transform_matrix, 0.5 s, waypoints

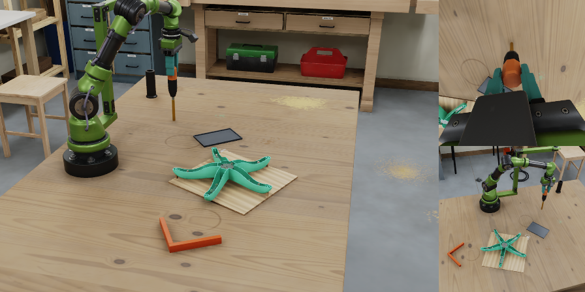R 142 400 202, -3 1 -100, 0 100 1, 31. Camera 788 -1380 809, -23 87 -44, 97 25 -1
matrix: -1.000 -0.001 -0.031 0.142 -0.001 1.000 0.008 0.400 0.031 0.008 -0.999 0.202; gripper: 0.031

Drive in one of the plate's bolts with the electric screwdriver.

matrix: -1.000 -0.001 -0.031 0.142 -0.001 1.000 0.008 0.400 0.031 0.008 -0.999 0.199; gripper: 0.021
